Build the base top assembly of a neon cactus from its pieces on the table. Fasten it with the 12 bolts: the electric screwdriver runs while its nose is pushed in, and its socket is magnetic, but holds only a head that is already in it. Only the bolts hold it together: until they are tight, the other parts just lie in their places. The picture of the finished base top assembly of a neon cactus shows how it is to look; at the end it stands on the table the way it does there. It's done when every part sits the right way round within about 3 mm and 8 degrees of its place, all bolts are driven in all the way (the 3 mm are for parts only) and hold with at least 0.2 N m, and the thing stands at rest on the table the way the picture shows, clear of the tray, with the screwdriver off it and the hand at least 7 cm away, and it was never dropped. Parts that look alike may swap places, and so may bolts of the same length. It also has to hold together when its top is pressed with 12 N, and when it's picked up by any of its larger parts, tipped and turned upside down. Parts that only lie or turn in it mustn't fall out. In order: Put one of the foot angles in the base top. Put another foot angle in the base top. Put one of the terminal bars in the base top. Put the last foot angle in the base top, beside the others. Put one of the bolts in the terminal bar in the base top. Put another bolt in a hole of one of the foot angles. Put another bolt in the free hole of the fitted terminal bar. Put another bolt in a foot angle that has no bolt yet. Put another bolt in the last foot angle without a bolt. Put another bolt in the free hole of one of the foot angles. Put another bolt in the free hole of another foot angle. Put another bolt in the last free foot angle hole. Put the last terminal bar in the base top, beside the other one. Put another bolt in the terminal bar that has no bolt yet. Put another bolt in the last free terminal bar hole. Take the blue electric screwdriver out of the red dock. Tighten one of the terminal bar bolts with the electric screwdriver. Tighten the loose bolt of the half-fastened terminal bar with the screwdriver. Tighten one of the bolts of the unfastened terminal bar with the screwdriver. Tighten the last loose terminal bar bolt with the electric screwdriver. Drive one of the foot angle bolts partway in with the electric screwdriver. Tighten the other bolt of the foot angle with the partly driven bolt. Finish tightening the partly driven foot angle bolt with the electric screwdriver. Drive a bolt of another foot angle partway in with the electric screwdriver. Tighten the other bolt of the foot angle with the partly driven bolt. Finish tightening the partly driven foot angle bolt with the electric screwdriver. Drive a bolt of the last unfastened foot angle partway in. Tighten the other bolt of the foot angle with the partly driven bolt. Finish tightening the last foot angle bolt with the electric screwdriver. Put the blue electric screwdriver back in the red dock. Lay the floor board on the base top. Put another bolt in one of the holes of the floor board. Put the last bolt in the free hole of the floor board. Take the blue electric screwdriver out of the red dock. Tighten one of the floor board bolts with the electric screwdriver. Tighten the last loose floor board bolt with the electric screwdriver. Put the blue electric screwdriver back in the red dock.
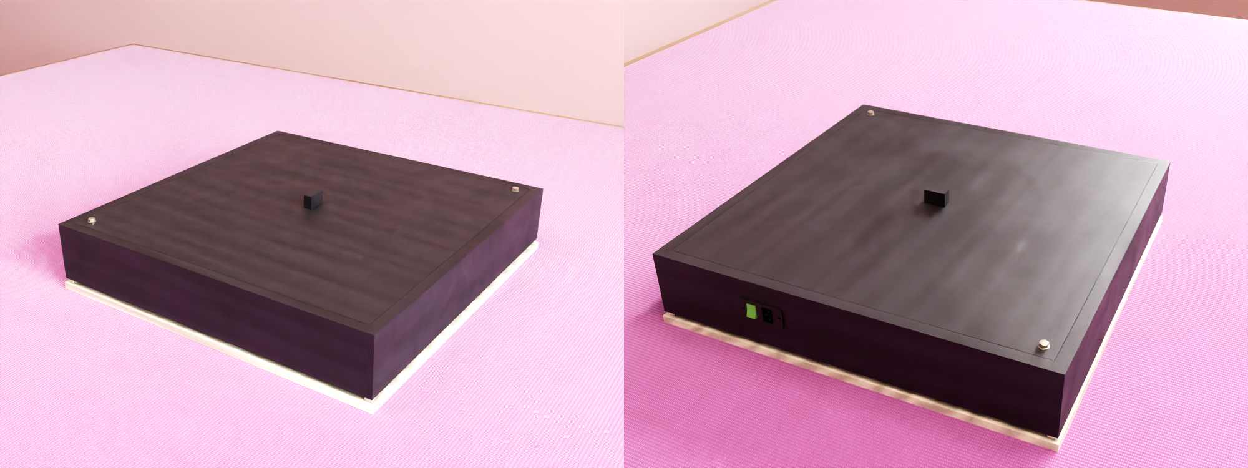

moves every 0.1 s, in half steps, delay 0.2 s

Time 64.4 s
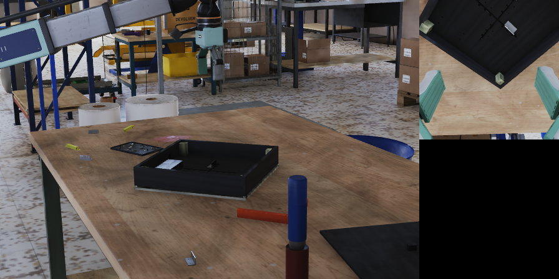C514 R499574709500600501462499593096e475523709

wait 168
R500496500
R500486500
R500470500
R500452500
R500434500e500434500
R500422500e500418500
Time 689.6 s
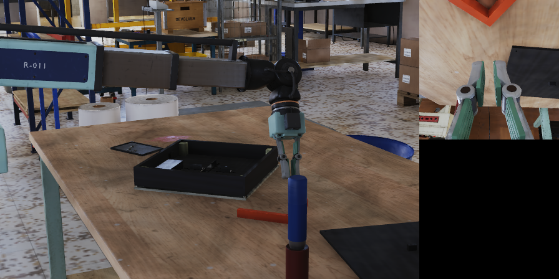C514 R543616628503589454597509523010e518562646

B500468500
B500478500
B500489500
hold
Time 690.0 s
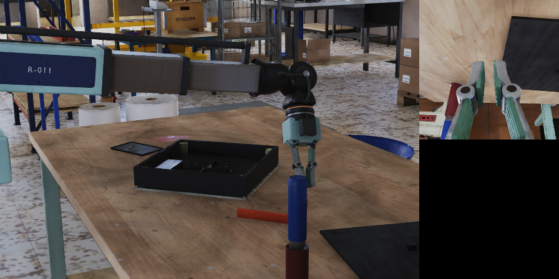C514 R550615610503589454597509523010e524562630

hold
hold
hold
hold
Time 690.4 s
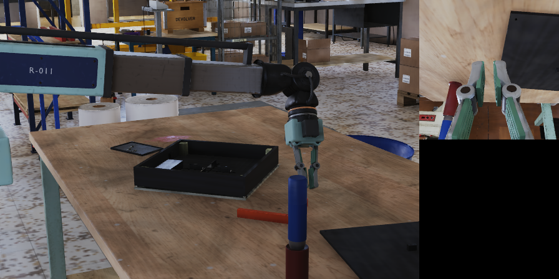C514 R550616609503589454597509523010e525562627

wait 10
R500496500
R500488500
R495484509502498501500
R487482518504496500500
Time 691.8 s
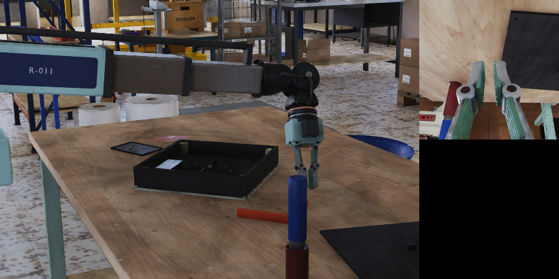C514 R550615609503589454597509523010e525562627

R477484537510492503500
R466486556514488503500
R453490579519482506500
R440492602526478508500
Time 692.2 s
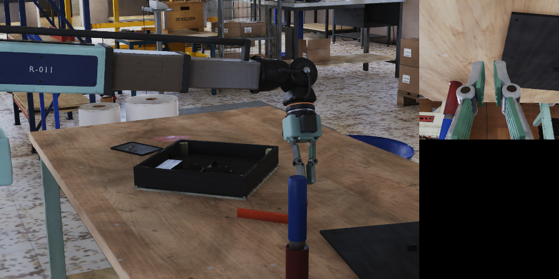C514 R549613611504589455596509525010e524559628

R429496616529474510500
R426500626530474512500
R425502628532474513500
R426504626531472515500
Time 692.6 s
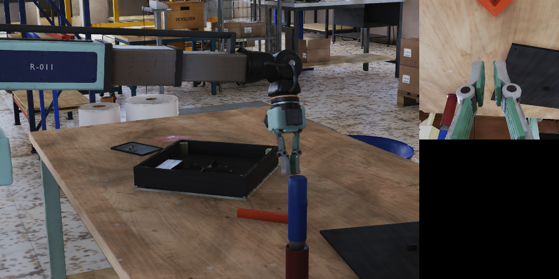C514 R541612625504594466593508536010e515556634

R425504625531472515500
R422504621530472517500
R421504623529474518500
R423502624529474518500
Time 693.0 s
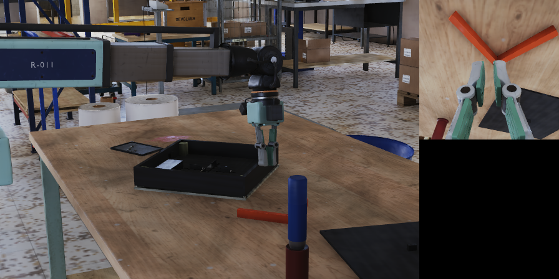C514 R529612644501598482586508551010e507554643

R422502626528474520500
R421504628528472520500
R422506626527472522500
R419506627527474522500
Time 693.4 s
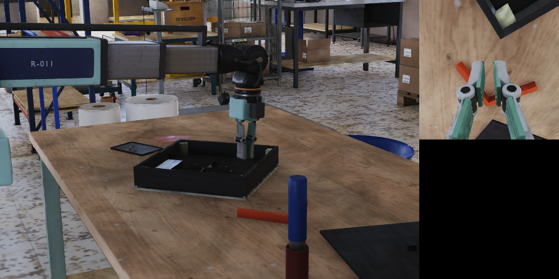C514 R518612663494600496577507563010e500554652

R419508627526474524500
R419508627525474525500
R421508628522474526500
R423508624522474526500
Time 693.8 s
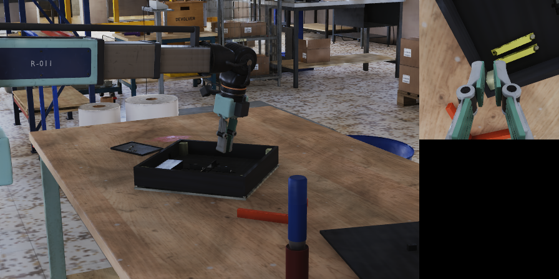C514 R505613682482598508566506575010e495555663

R424508622522474526500
R423508624521474528500
R423510624519474527500
R419512627518474529500
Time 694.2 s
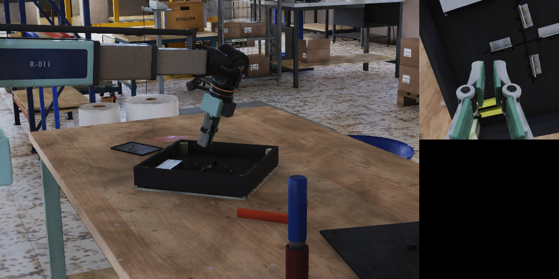C514 R493614701468593516554505584010e493559677

R420512625517474530500
R419512622515474529500
R422510621515474531500
R422510621513474530500
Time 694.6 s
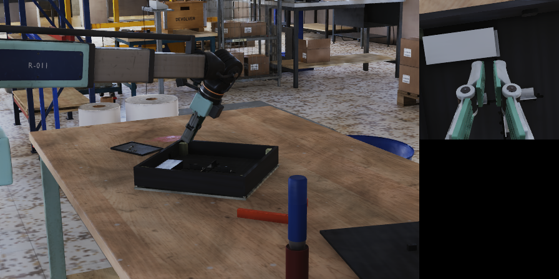C514 R481616720452586519542503591010e491564693

R423512620512474532500
R424518618512476532500
R424522618510476531500
R423522620509476533500
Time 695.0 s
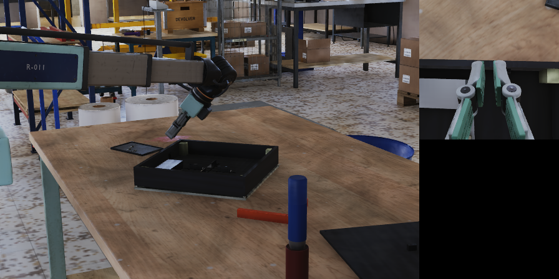C514 R469617739437576517528502596010e489571711

R422524621507476532500
R420526620506476533500
R423530620505476532500
R426534619505476532500
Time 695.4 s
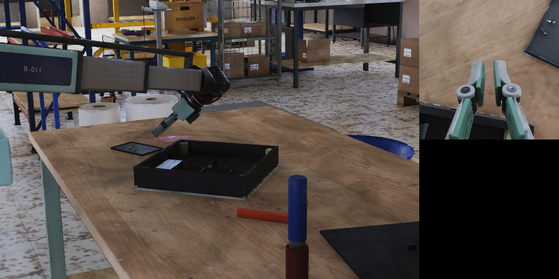C514 R458621757423563511515501599010e487580732

R433540609504476530500
R440546597501480526500
R454544573500484521500
R468542548499490513500
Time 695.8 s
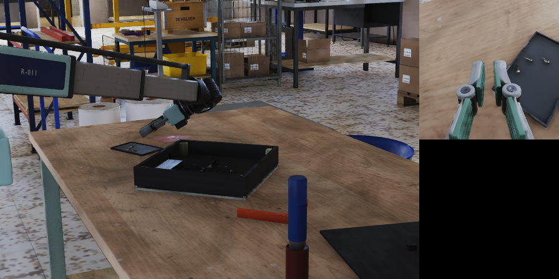C514 R446625775413549502502500600010e483592754

R482536527
R492528514
R497520505501500503500
R499516502
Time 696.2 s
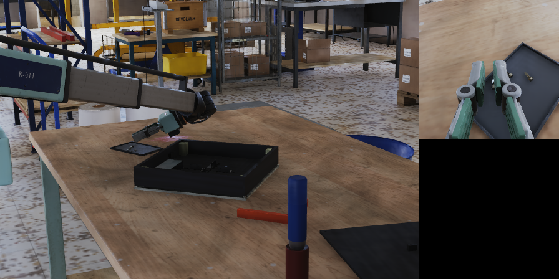C514 R441632785409541495495500600010e480602767

R500512500
R500506500500500500500
hold
hold
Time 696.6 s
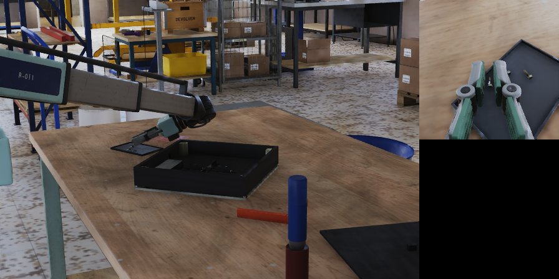C514 R440635785409540495495500600010e480605768

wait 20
R500504500
R500508500
R500514500
R500516500
